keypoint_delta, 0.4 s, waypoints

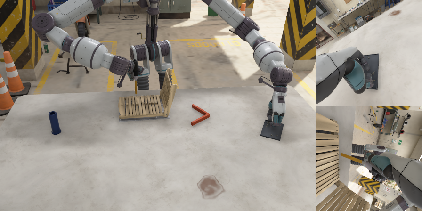R -64 794 1563, 84 43 33, -42 14 90, 0, tips 86 117 98, 31 58 100, 7 49 87. L 586 943 1291, -11 99 7, -3 -7 100, 2, tips 24 -42 133, 27 -74 135, 9 -55 93. Base. Camera 966, 0 54 84, 100 0 0

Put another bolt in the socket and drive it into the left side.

R501501499499503500499502500t497501501i500500496m501502494 L500500500500500496500500505t500500500i500500500m500500499 B500499500
